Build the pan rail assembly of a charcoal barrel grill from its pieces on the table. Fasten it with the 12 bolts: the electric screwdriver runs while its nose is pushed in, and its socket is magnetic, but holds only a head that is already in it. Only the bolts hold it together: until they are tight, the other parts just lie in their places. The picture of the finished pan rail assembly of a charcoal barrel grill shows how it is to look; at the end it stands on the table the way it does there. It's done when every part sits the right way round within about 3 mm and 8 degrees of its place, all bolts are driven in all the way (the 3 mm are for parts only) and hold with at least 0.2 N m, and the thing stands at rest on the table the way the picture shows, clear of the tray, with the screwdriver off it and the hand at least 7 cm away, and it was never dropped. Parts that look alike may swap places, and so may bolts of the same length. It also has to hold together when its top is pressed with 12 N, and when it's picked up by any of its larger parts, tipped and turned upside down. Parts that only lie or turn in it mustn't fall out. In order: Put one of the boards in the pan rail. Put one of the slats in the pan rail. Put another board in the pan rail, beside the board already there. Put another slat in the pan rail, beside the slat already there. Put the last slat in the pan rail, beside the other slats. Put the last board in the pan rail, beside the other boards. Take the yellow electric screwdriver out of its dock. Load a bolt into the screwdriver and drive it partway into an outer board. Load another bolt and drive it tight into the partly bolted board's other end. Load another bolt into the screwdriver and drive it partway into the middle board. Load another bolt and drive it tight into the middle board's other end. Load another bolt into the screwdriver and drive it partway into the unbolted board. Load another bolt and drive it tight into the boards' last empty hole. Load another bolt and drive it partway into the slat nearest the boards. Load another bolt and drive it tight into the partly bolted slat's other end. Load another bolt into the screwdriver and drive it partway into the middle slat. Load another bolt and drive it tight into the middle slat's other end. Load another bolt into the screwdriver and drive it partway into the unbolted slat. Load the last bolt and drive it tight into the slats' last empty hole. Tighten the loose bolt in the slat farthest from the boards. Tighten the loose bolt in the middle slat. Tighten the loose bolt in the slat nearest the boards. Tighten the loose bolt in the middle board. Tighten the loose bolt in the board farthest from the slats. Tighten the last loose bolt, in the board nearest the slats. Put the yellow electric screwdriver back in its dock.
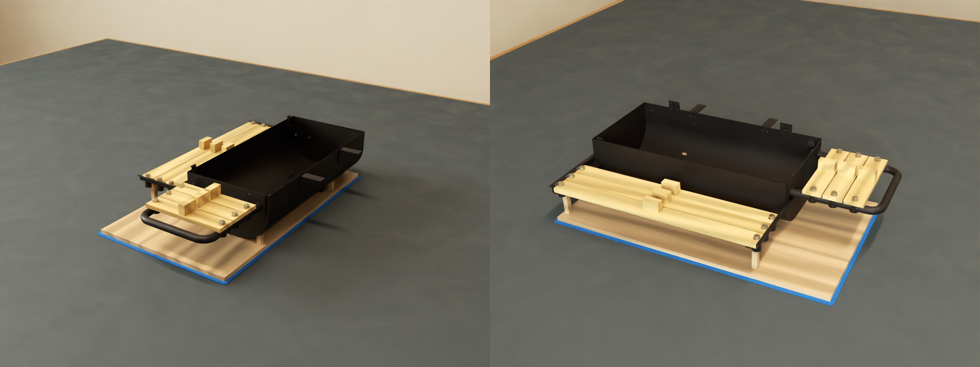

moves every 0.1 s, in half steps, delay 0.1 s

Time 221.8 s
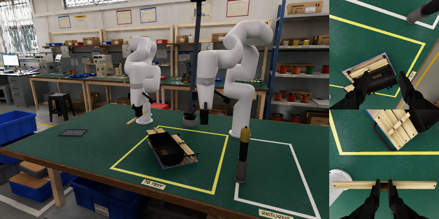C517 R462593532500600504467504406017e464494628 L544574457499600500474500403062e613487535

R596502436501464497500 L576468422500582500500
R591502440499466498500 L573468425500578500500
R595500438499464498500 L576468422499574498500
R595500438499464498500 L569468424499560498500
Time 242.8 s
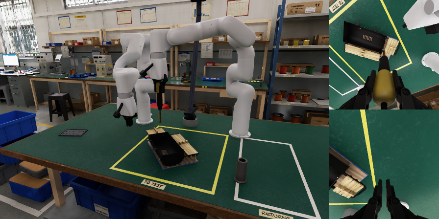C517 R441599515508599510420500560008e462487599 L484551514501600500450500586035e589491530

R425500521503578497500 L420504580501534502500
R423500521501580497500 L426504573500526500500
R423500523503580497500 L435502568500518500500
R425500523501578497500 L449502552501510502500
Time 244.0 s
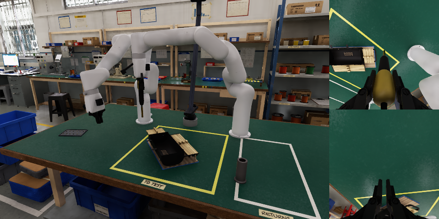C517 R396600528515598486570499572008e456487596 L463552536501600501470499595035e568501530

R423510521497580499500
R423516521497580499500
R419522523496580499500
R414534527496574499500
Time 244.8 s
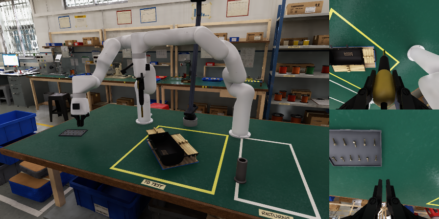C517 R362611538497597475599499486008e440491586 L463552536501600501470500595035e568501530

R458534513
R477526506500502500500
R491518499
R499510496
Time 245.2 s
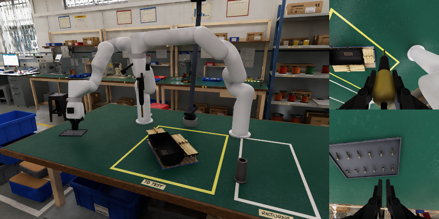C517 R356616540496597475598499482008e434493582 L463552536501600501470500595035e568501530

hold
hold
hold
hold
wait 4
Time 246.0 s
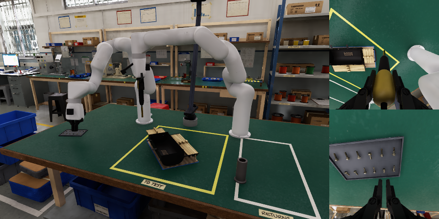C517 R356617539496597475598499483008e434493582 L463552536501600501470500595035e568501530

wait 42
R500502500
R501510502501498502500
R501518502501496502500
R503524501500494500500
R500522500498494501500
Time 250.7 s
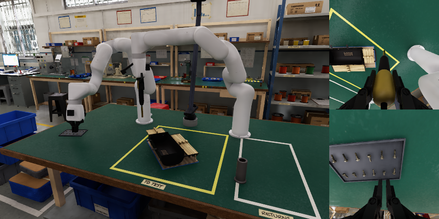C517 R356620540496597475599500485008e432494580 L463552536501600501470500595035e568501530

R500518500
R500514500500498500500
R500504500
hold
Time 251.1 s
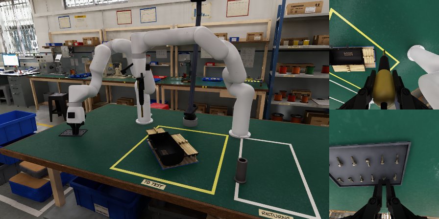C517 R356623540497597475599500487008e430495580 L463552536501600501470500595035e568501530

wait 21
R500502500
R500504500
R500506500
R499506498
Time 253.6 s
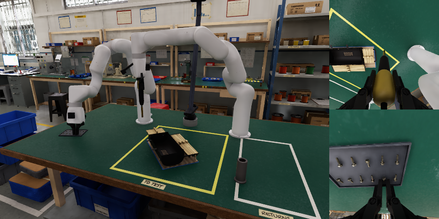C517 R356624540497597475599500487008e430496579 L463552536501600501470500595035e568501530

R499506498
R500506500
hold
R500504500500498500495
R500502500
hold
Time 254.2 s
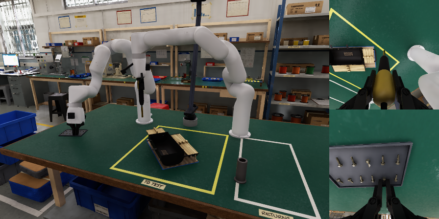C517 R356624540497597475599500488003e429496579 L463552536501600501470500595035e568501530

R500502500500500500494
hold
hold
hold
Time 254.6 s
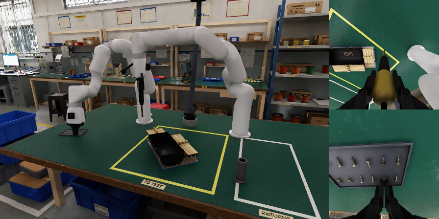C517 R356624539497597475599500488002e429496579 L463552536501600501470500595035e568501530

hold
R500504500
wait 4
Re508502482
hold
R502504499
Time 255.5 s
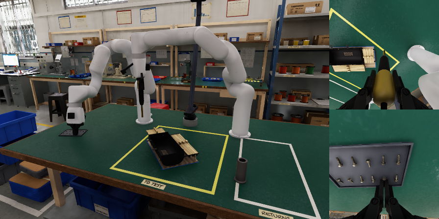C517 R356624539497597475599500488002e430496577 L463552536501600501470500595035e568501530

hold
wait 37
R503502501
R503492501
R506482500
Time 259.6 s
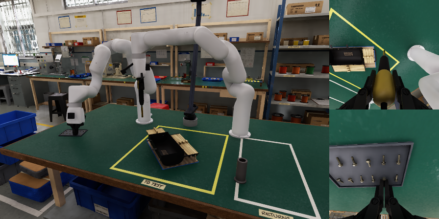C517 R356624539497597475599500488002e431496577 L463552536501600501470500595035e568501530

R516470496499494503500
R533470497500482500500
R548480498500458500500
R552490496500436500500
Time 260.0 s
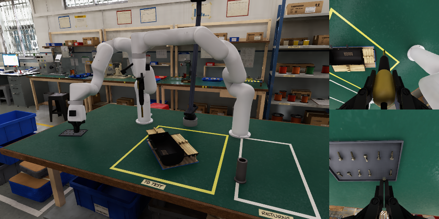C517 R362618539500597474600501501002e436493581 L463552536501600501470500595035e568501530

R550496497500422500500
R540494499499422498500
R536496500501422497500
R535498502501420497500
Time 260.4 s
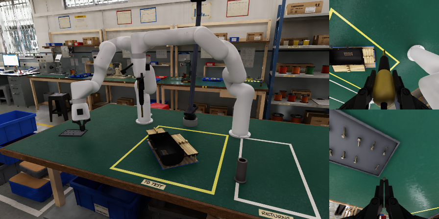C517 R371618539512597477588501548002e438492583 L463552536501600501470500595035e568501530

R534498501500420500500
R535498502500420500500
R535496498500420500500
R533496499500420500500
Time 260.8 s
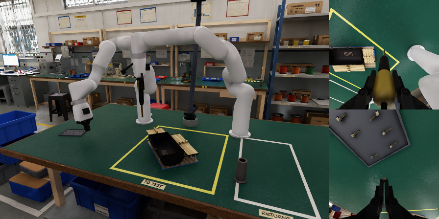C517 R379617539523597489542501591002e438492583 L463552536501600501470500595035e568501530

R536498500502420499500
R537498502502420499500
R534496501500420500500
R534496501499422498500
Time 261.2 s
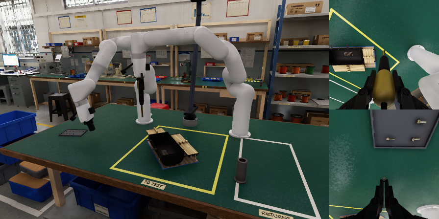C517 R385616539525597501492501600002e440491583 L463552536501600501470500595035e568501530

R533498499502420499500
R532498501502418499500
R532498501500420500500
R532496501500420500500
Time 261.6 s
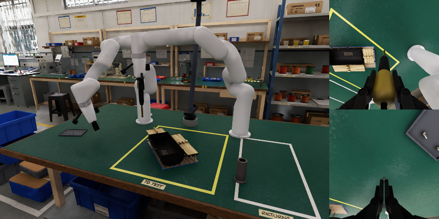C517 R392616540520597516434501575002e443490583 L463552536501600501470500595035e568501530

R534496501500420500500
R534496501500420500500
R534496501500420500500
R533496497501422502500
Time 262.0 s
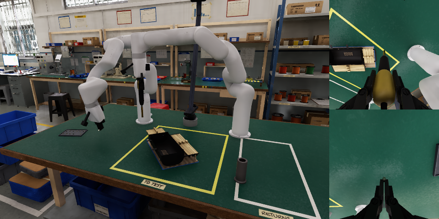C517 R399615540508597524404501527002e449489586 L463552536501600501470500595035e568501530

R531496497501420502500
R531498497500420500500
R531498497500420500500
R533498497497420499500
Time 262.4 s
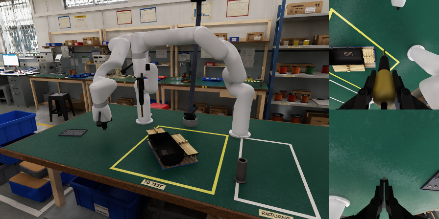C517 R405615539493597525404501471002e455488591 L463552536501600501470500595035e568501530

R533498499495422498500
R533498499491422493500
R532498499488424490500
R531498497486430484500
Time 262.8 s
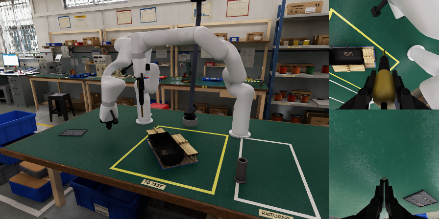C517 R412614539486598513434501425002e461487601 L463552536501600501470500595035e568501530

R533498497486432478500
R535498498485436471500
R537496497488444466500
R542496498490452461500
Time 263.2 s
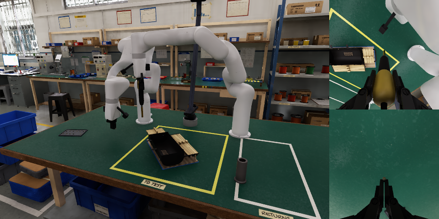C517 R420614538502600501474501403002e461488609 L463552536501600501470499595035e568501530

R548496498493464456500
R554498498493478450500
R558496496494490447500
R558492496496498446500
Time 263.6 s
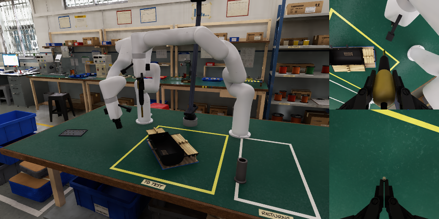C517 R429613538529596498492500400002e455488607 L463552536501600501470500595035e568501530

R559492498498500446500
R559492498497500444500
R558492496498502446500
R560490496498502446500
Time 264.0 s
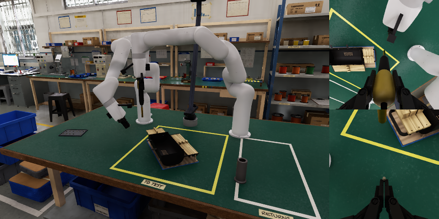C517 R442612537565576496494501400002e451488596 L463552536501600501470500595035e568501530

R560490496497502444500
R556490497496502448500
R554492498497502456500
R550494497497502469500
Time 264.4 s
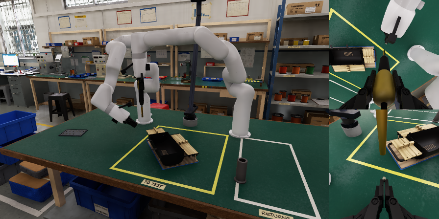C517 R453610537585552495493501400002e448491578 L463552536501600501470500595035e568501530

R537496497498500482500
R523496498
R510498499
hold
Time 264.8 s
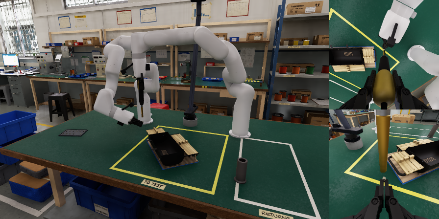C517 R460609536590542494493500400002e447492575 L463552536501600501470500595035e568501530

hold
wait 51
L502504499
L502512499
L503520497
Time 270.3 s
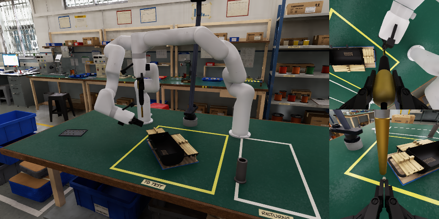C517 R460609536590542494493500400002e447492575 L463553536501600501470500595035e569501530

L503520497
L505518496
L504512499
R500498500 L502506499
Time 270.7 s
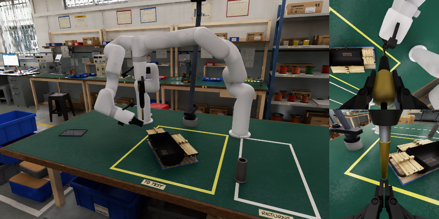C517 R460609536590542494493500400002e447492575 L464558536501600501470500595035e570500529

hold
hold
hold
hold
Le499502492
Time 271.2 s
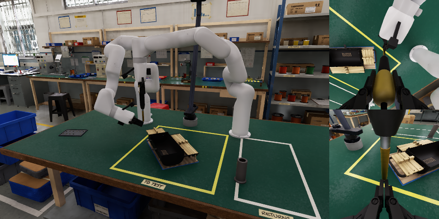C517 R460609536590542494493500400002e447492575 L464558536501600501470500595035e570500529

hold
hold
hold
hold
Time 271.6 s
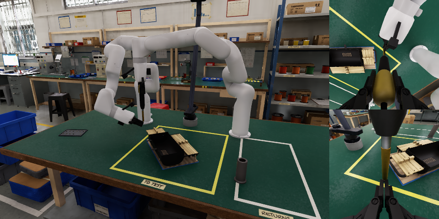C517 R460609536590542494493500400002e447492575 L464558536501600501470500595035e570500528

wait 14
L500502500
hold
L500504500
L500502500
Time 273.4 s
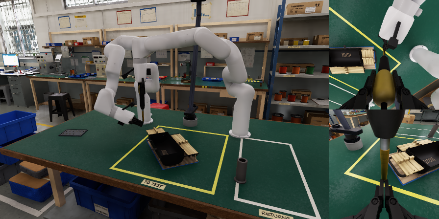C517 R460609536590543494493500400002e447492575 L464559536501600501470499595035e570500528

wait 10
L500500500
L500500500500498500500
L500498500500492500500
L500500500500486500500
L500500500500482500500
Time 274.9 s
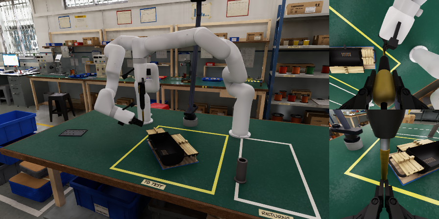C517 R460609536590543494493500400002e447492575 L464559536501600501467499594035e570500528

L500500500498482501500
L500500500498482501500
L500500500500482500500
L499500498500482500500
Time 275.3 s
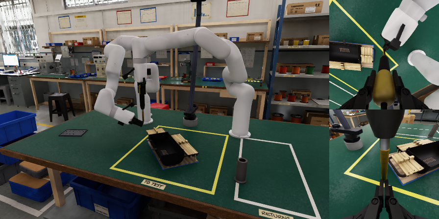C517 R460609536590543494493500400002e447492575 L464559536501600501453500588035e570500529

L499500498500482500500
L500500500500484500500
L500500500500484500500
L500498500500482500500
